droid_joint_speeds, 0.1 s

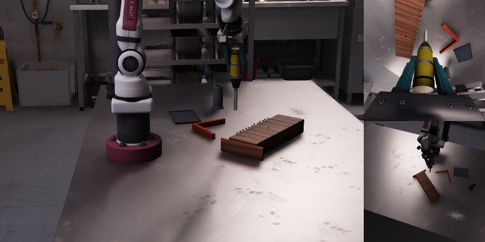R joints 3 -1 123 11 59 -94, 324 68 245, 19 34 -92, -87 50 1, 37. Camera 49 -1636 621, 6 95 -30, 100 -6 -1

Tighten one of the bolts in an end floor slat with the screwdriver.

[0.33, 0.23, 0.20, 0.27, -0.31, -0.48, 0.66]
